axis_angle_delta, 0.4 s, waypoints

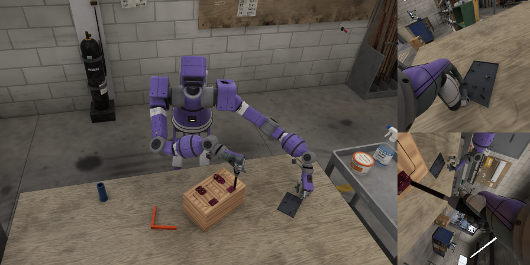R 575 239 310, 90 28 -33, -32 95 -7, 0, tips 65 96 78, 21 30 72, 6 27 61, -11 25 58. L 462 606 35, 5 -26 -96, -98 -18 0, 7, tips 17 -31 106, 18 -62 107, 7 -43 74, -10 -40 66. Base. Camera 1537 -10 1386, -76 3 -64, 1 100 3

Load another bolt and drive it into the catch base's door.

right position: -0.2 0.1 -0.2; thumb: 0.0 -0.1 0.2; index: 0.0 0.0 -0.5; middle: -0.1 0.3 -0.2; ring: 0.0 0.3 -0.6
left position: 0.0 0.0 0.0; gripper: 0.6; thumb: 0.0 0.0 0.0; index: 0.0 0.0 0.0; middle: 0.0 0.0 0.0; ring: 0.0 0.0 0.0
base: 0.0 0.0 0.0
